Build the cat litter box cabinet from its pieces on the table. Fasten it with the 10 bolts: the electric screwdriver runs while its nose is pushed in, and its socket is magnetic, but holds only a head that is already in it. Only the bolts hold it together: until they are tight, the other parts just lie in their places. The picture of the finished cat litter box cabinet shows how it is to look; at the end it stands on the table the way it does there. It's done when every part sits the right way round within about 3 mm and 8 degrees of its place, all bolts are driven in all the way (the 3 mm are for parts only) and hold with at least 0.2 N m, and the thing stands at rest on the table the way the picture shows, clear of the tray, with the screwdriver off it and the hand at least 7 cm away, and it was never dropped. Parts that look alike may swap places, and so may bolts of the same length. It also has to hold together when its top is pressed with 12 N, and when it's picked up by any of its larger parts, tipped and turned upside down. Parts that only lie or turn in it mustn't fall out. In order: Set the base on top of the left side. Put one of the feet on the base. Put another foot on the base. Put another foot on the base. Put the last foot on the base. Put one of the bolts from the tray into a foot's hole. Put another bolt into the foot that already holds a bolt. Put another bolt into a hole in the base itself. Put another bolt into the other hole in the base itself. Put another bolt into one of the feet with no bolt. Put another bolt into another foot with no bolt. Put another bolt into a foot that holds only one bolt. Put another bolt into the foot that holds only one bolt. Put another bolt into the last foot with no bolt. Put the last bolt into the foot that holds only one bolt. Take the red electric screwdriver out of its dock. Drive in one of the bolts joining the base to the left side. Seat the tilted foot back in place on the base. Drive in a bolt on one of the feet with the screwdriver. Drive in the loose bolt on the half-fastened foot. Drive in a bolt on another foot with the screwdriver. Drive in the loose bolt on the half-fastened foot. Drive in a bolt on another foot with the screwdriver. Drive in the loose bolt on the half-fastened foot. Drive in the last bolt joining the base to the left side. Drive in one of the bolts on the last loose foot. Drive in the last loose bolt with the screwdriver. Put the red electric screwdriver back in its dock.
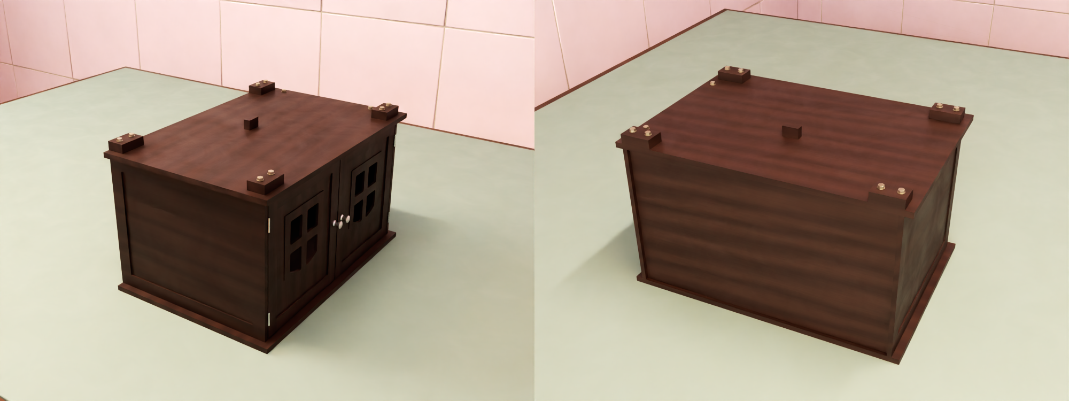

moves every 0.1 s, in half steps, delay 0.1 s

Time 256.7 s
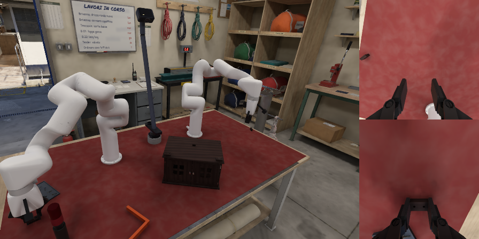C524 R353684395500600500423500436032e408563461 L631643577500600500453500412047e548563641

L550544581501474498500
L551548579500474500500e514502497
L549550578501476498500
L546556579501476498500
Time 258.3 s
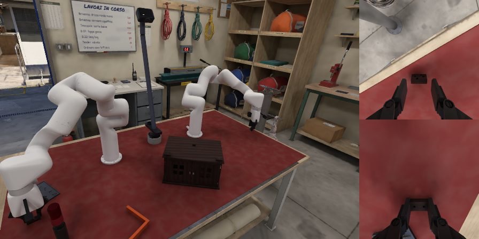C524 R353685395500600500423500436032e408563461 L660679624500600501503501400047e566575646

hold
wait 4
R500498500
R500494500
R500482500e509496508
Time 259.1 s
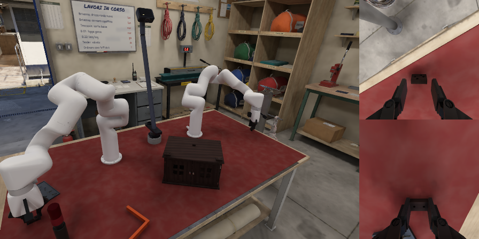C524 R353684395500600499423500436032e408563461 L660679624500600501503501400047e566575646

R504466501500502500500
R513448499502504501500
R519428500502506501500
R529414500500508500500
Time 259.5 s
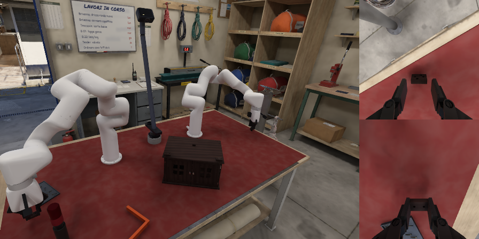C524 R355674395500600499422499438032e409559468 L660679624500600501503501400047e566575646

R536406500500510500500
R547406502503510499500
R557404504503512499500
R560412511503512499500
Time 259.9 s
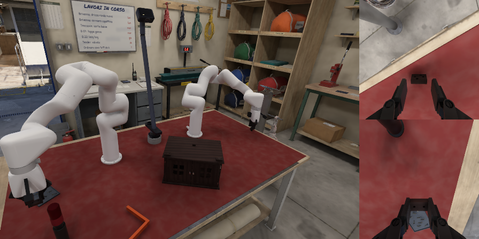C524 R364655395500600499417499444032e404550484 L660679624500600501503501400047e566575646

R571424516503512499500
R578436523503512499500
R588450530503510499500
R594456531500510500500
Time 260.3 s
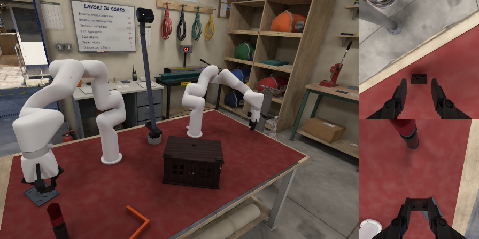C524 R380641400500600499413500451032e384549502 L660679624500600500503500400047e566575646

R598468534500512500500
R602478534502512501500
R604488538502510501500
R605494541500510500500
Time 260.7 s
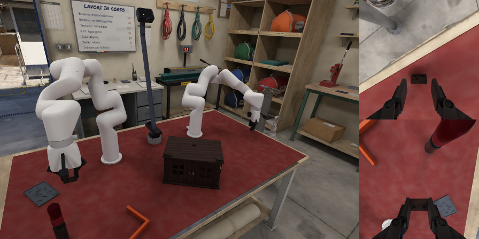C524 R401636407500600499409499458032e379550508 L660679624500600501503501400047e566575646

R599496542501512498500
R599498542501512498500e494502506
R597500545501512498500
R595500549500510500500
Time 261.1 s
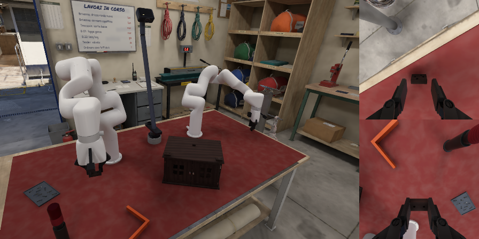C524 R421636416500600500406500467032e378550510 L660679624500600501503501400047e566575646

R593500552500510500500
R586500552500510500500
R587502560501510498500
R590498564501510498500
